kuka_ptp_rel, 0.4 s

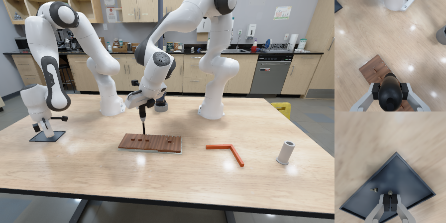R joints -29 21 -3 153 13 6 -2, 385 -585 16, 0 0 -100, 68 74 0, 2. L joints 46 4 0 136 47 46 -119, 359 -46 203, -34 -41 -84, -77 64 0, 33. Camera 1050 144 532, -88 -8 -46, -9 100 -1

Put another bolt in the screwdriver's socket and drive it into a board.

R: PTP_REL {A1 4.78, A2 -3.98, A3 -3.22, A4 1.00, A5 -1.09, A6 4.18, A7 3.79}
R: GRIP(0.0)
L: GRIP(1.4)
